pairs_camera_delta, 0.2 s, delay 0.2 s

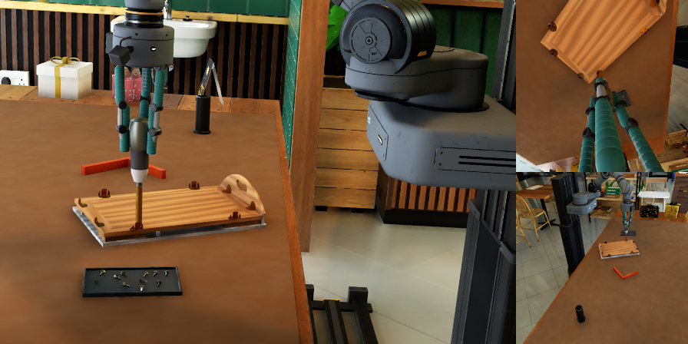R -202 -50 1388, -7 96 27, 90 -5 44, 37. Base. Camera 528, 6 -96 -28

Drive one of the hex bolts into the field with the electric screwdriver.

position x=+1 y=+6 z=+1 rotation rx=+0.1 ry=+0.3 rz=-0.8 grip=-17
